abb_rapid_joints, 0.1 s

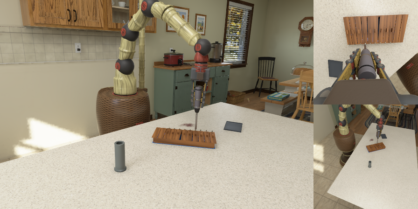R joints -5 15 28 82 0 55 56, 627 59 183, -3 0 -100, -78 -63 2, 32. Torso joints 154. Base. Camera 1313 -823 474, -72 63 -27, 66 76 2
MoveAbsJ [-5.4,15.5,28.1,82.5,0.5,55.5,56.4], vmax, fine, tool0;
g_MoveTo 31.7;
Set_torso [153.8];
Set_base [0.0,0.0,0.0];

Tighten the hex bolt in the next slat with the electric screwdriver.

MoveAbsJ [-5.4,15.4,27.9,82.4,0.5,55.8,56.4], vmax, fine, tool0;
g_MoveTo 0.0;
